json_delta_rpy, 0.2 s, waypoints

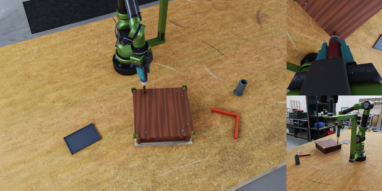R 274 -28 231, 14 8 -99, 60 -80 2, 33. Camera 943 -341 1097, -53 24 -81, 41 91 1

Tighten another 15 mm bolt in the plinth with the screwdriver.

{"arm": {"position": {"x": -1.5, "y": 0.9, "z": -4.6}, "rotation": {"roll": 0.6, "pitch": 0.6, "yaw": 0.4}, "grip": 0.26}}
